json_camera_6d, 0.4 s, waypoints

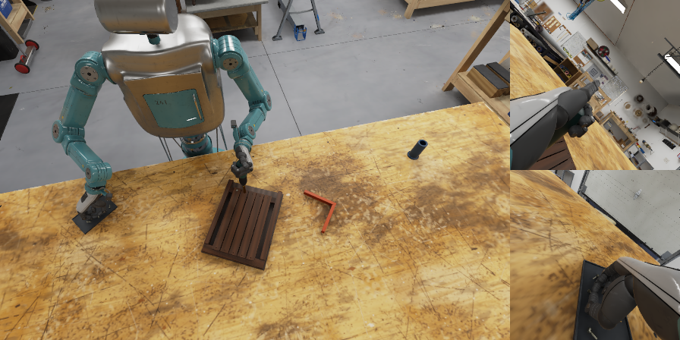R -626 185 1047, 9 65 76, -89 40 -23, 0, tips 18 39 106, 20 52 108, 7 44 71. L -89 20 855, -66 59 -48, -76 -50 42, 0, tips 65 -95 80, 22 -32 68, 5 -29 65. Base. Camera 961, -3 -54 -84
{"right": {"position": [-0.626, 0.185, 1.047], "rotation": [0.454, 0.648, -0.611, -0.886, 0.401, -0.233], "gripper": 0.000, "thumb": [0.018, 0.039, 0.106], "index": [0.020, 0.052, 0.108], "middle": [0.007, 0.044, 0.071]}, "left": {"position": [-0.089, 0.020, 0.855], "rotation": [-0.007, -0.634, -0.773, -0.755, -0.503, 0.420], "gripper": 0.000, "thumb": [0.065, -0.095, 0.080], "index": [0.022, -0.032, 0.068], "middle": [0.005, -0.029, 0.065]}, "base": [0.000, 0.000, 0.000]}

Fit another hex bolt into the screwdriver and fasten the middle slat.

{"right": {"position": [-0.626, 0.180, 1.038], "rotation": [0.456, 0.647, -0.612, -0.885, 0.404, -0.232], "gripper": 0.000, "thumb": [0.018, 0.040, 0.105], "index": [0.020, 0.050, 0.107], "middle": [0.007, 0.044, 0.068]}, "left": {"position": [-0.088, 0.023, 0.859], "rotation": [0.006, -0.635, -0.773, -0.757, -0.508, 0.411], "gripper": 0.000, "thumb": [0.065, -0.096, 0.080], "index": [0.022, -0.036, 0.062], "middle": [0.005, -0.034, 0.058]}, "base": [0.000, 0.000, 0.000]}
